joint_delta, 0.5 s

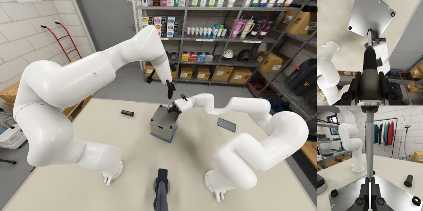R joints -56 60 80 123 32 62 -116, 409 -24 1012, -50 87 -4, 87 50 0, 3. L joints 4 -14 27 98 26 79 127, 399 -6 1225, 6 -42 -91, 99 14 0, 34. Camera -81 9 1568, 68 8 -73, 11 -99 0

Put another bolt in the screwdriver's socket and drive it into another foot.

R500500500500500500500515 L501492499524504485492486
